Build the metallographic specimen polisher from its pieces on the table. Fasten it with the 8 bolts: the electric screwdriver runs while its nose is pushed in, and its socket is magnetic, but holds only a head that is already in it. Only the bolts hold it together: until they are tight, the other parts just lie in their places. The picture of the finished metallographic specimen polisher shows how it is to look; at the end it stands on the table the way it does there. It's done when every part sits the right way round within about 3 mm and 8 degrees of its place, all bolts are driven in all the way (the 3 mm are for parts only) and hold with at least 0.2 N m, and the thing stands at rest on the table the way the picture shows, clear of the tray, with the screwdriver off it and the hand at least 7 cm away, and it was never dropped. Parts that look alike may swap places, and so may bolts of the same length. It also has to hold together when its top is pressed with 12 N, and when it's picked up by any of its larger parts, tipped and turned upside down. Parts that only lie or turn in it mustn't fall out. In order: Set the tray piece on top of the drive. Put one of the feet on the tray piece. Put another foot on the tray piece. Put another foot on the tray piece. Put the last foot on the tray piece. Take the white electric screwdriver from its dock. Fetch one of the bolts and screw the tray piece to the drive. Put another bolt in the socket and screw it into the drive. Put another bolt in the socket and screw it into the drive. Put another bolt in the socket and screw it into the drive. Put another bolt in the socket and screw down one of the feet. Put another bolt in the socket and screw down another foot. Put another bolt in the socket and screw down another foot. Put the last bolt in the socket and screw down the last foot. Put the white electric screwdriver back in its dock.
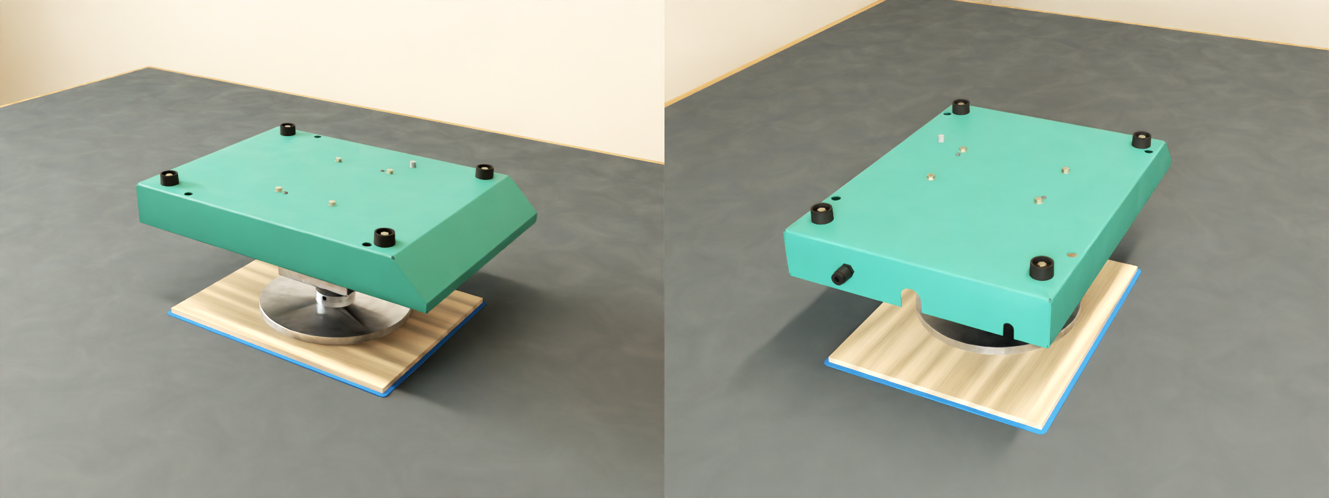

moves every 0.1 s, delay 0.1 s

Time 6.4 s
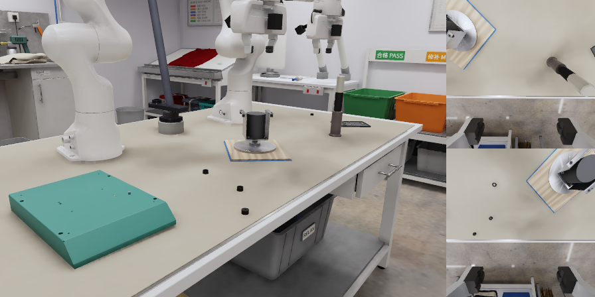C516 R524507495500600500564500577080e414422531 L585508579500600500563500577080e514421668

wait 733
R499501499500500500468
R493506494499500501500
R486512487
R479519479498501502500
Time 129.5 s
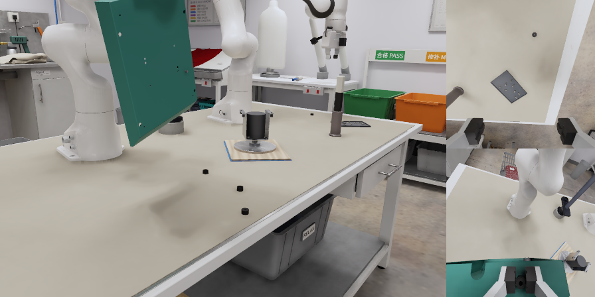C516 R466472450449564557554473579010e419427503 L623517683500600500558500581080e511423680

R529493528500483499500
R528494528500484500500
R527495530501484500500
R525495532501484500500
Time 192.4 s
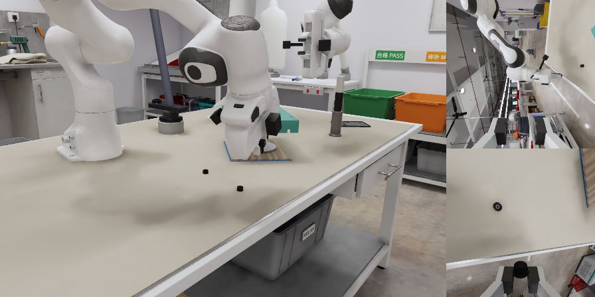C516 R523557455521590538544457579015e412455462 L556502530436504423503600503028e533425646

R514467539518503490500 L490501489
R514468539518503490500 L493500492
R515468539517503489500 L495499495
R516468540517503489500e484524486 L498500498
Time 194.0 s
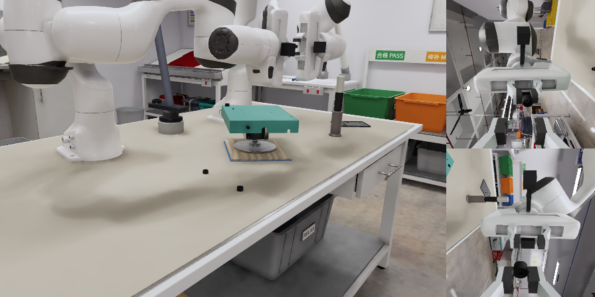C516 R546504518563505578503400504015e406497446 L551503525436500423500600500028e533426642

R502496505503500498500
R501497502
R501498502
hold
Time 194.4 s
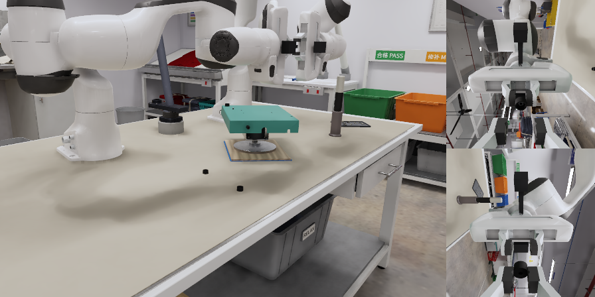C516 R547503520563500577500400500015e408502446 L551503525436500423500600500028e533426642

hold
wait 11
L497500496
L492500491
L490500489
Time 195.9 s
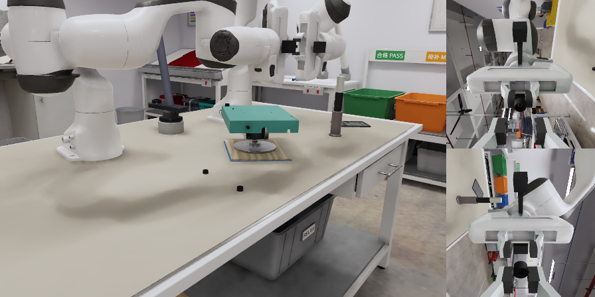C516 R547503520563501577500400500015e408502446 L551503524436500423500600500028e533426642

L492499491
L495499493
L496500495
hold
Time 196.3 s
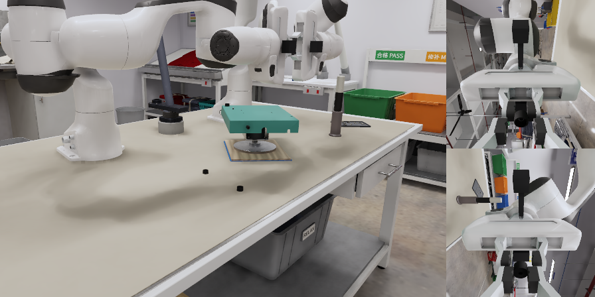C516 R547503520563501578500400500015e408502446 L548502520436500423500600500028e533427640

L499500499
L500500500500499500472
hold
hold
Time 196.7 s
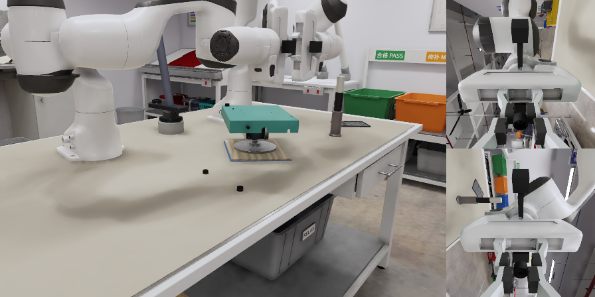C516 R547503520563501577500400500015e408502446 L547503520437500423500600500028e533427640

hold
hold
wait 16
R500500500500501499514
R500500500500501499513
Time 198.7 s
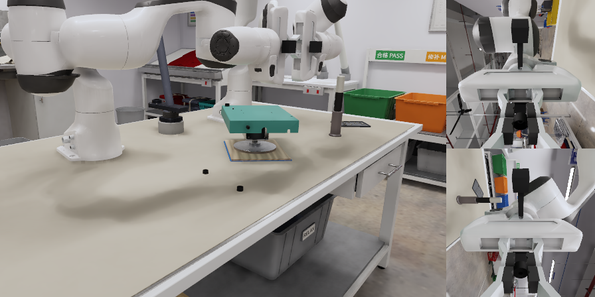C516 R547503520563501577500400500015e408502446 L547503520437500423500600500014e533427640

R500500500500500500500
hold
hold
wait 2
R494500495
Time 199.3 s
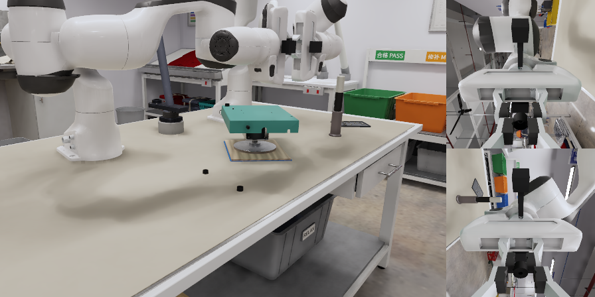C516 R547503520564500577500400500028e408502446 L547503520437500422500600500014e533427640

R487500487
R476504484497499503500
R464509488492498506500 L500500500
R455513492488498509500
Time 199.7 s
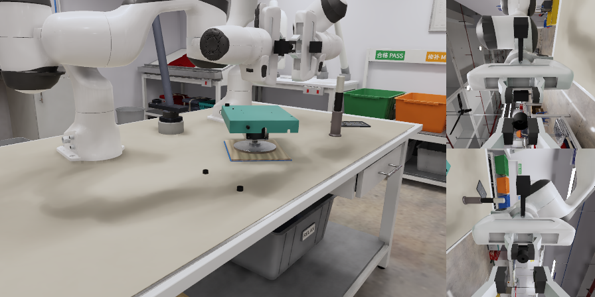C516 R539504515563504578503400503028e401500446 L547503520437500422500600500014e533427640

R449516495486497511500
R447519497485496512500 L505500506
R448521496485496512500 L511500514
R452524496485496512500 L512504520504501497500
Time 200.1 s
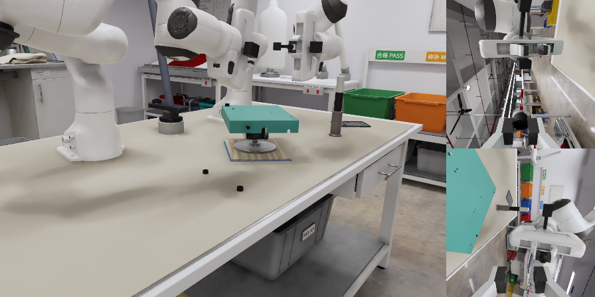C516 R518511513558529576517404523028e380481453 L549503522437500422500600500014e533427640

R455526494484496512500 L505510521508503493500
R460527494484495512500 L500515520511503489500
R464528494484495511500 L498518520513503488500
R468528494484496511500 L497518520514504487500
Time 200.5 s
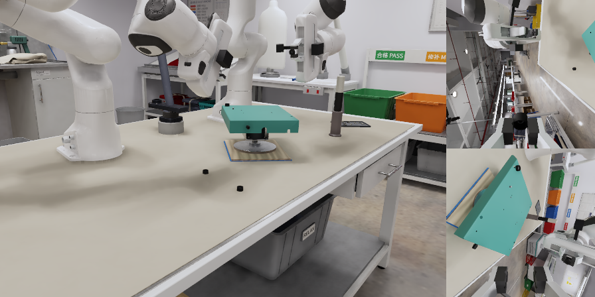C516 R500522510547554569530416545028e365464467 L551507530436516425511599512014e531425646

R472529493484496511500 L497517520514504487500
R477530492483496511500 L497517520514503487500
R480532491483496511500 L498517520514503486500
R485533489483497510500 L498516520514503486500
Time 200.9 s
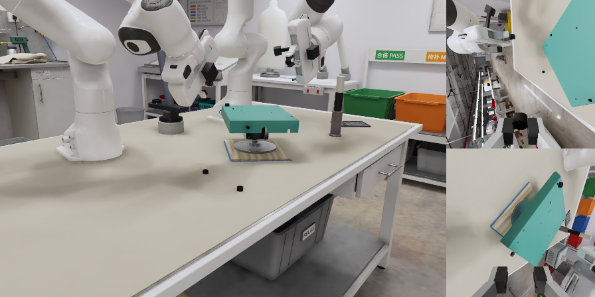C516 R489534507534576556539434565028e363451480 L550515539438542434529591530014e527423651

R491533488484497510500 L498516520514504486500
R495534487483497510500 L498516521514504486500
R499534485483497510500 L497516521513503486500
R502535483483497509500 L497516521513503486500
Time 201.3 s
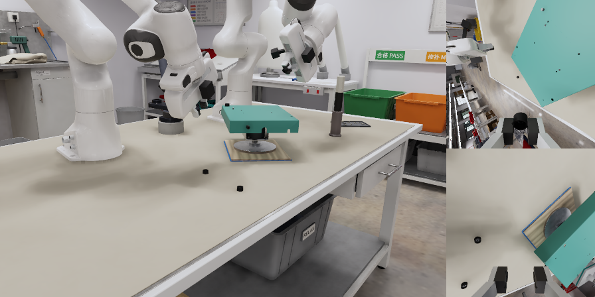C516 R486547503522589540543454578028e377437487 L549521547444563446545578543014e523422656

R505536481483497509500 L498516520513503486500
R505531483485497507500 L498514517511503488500
R505522486489498505500 L498511512508503490500
R504517489491499503500e539497516 L498508509506502493500
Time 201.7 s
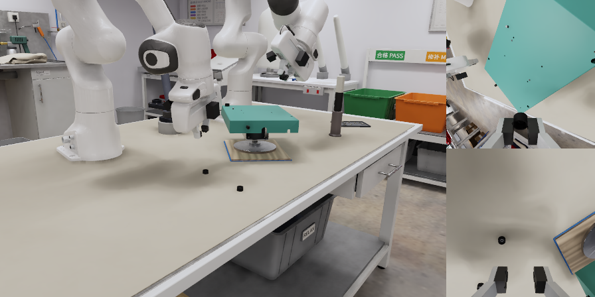C516 R487562495508598518543481588028e405428496 L548528556457582462561558554014e520422660

R504516490492499503500 L498507509505501494500
R504517490492499503500e529504502 L498508510505501493500
R504519490492499503500e524509489 L499510512507502491500
R503523491492499503500 L499513516509503489500
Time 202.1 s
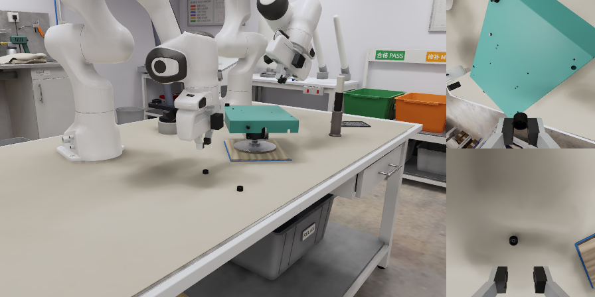C516 R489569490503600506542493590028e419428500 L547531560465589469568546557014e518421662

R502522494495499502500 L499514518510503487500
R501517498 L499515520511503486500
R500512500 L499515521511503485500
R500508501 L498515522511503485500
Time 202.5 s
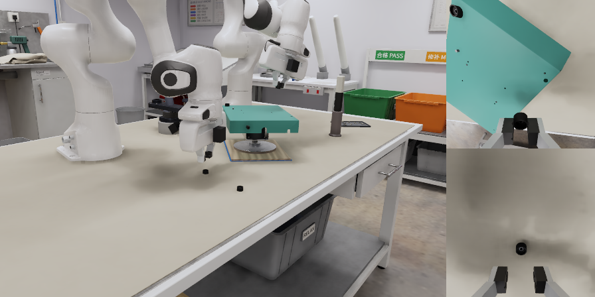C516 R490577488500600501542499591028e427433493 L547537568481597485577524559014e515421663

R500504500 L498515519510503487500
R500502500 L499516515508502490500
L499516510505501493500
L500514505502501497500
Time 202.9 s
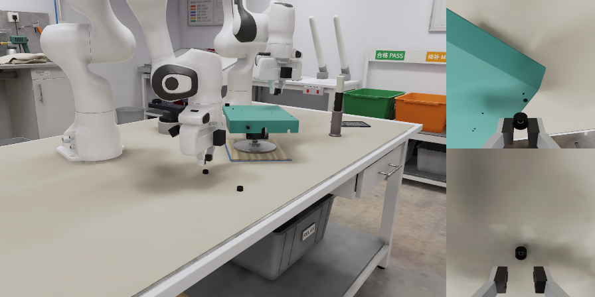C516 R490579488500600501542499591028e429434491 L547544575498600498581502558014e512422663

L500511501
L501507499
L500504499
hold
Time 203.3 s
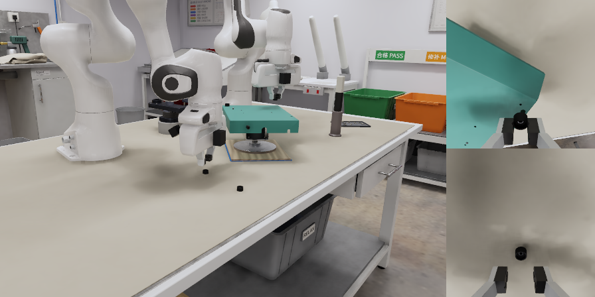C516 R490579488500600501542499591028e429434491 L547548576500600499582501558014e514422659

L500501500
hold
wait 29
R500503500
R500510500
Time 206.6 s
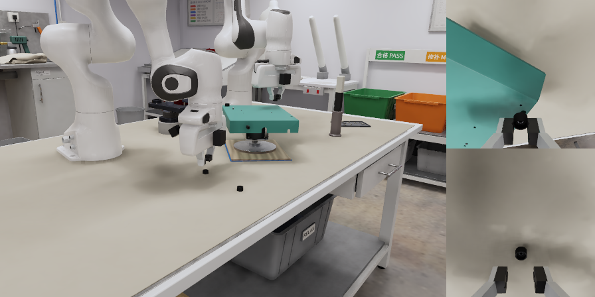C516 R490579488500600501542499591028e429434491 L547548576500600499582501558014e515422659

R500515501500500500496
R500515501
R500511500
hold
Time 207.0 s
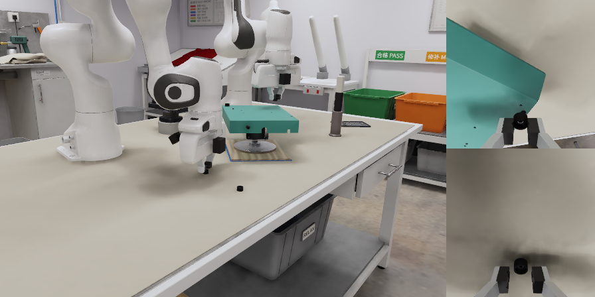C516 R490585488500600501542499591024e433438488 L547548576500600499582501558014e514422659

hold
hold
R500500500500500500476
hold
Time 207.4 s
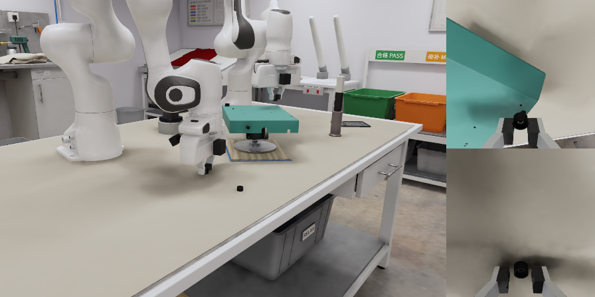C516 R490585488500600500541499591017e435439487 L547548576500600499582501558014e514422659

hold
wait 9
R500495500
R500486501
R500475500
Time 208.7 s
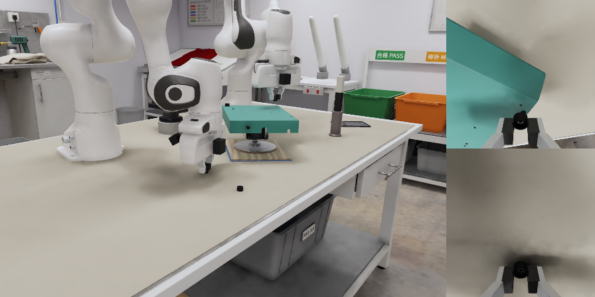C516 R490584488500600500542499591014e434438488 L547548576500600499582501558014e515422659

R501468499
R502466499
R503466502
R504469506
